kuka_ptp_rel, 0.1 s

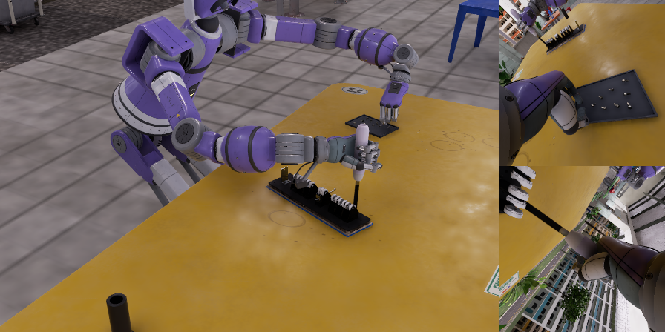R joints 91 34 -30 58 -72 38 27, 803 -254 184, 100 0 -5, 0 100 -9, 0, tips 35 65 102, 20 41 65, 5 40 64, -10 38 58. L joints 112 46 -83 53 121 -78 -86, 599 293 18, 0 0 -100, -8 100 0, 2, tips 17 -34 107, 18 -59 108, 6 -43 74, -10 -40 66. Torso joints 295. Base. Camera 1275 -1522 905, -49 73 -48, 84 54 -3

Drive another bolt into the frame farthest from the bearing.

R: PTP_REL {A1 0.13, A2 0.12, A3 -0.09, A4 0.21, A5 -0.10, A6 -0.04, A7 0.31}
L: PTP_REL {A1 0.00, A2 2.00, A3 -0.89, A4 3.59, A5 0.33, A6 2.14, A7 2.07}
L: GRIP(3.0)
SET_torso({t1 -1.3})
